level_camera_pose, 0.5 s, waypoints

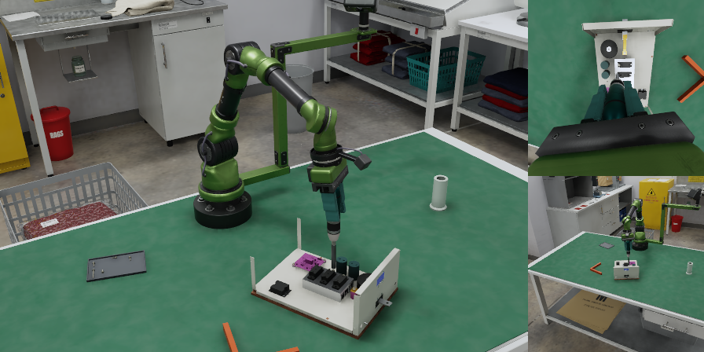R 131 690 1150, 14 99 -6, -45 1 -89, 30. Camera 905, -2 46 89, 100 4 0
R533672537514599494455501411030

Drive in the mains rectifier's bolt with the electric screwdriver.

R533674537514599494455501411000
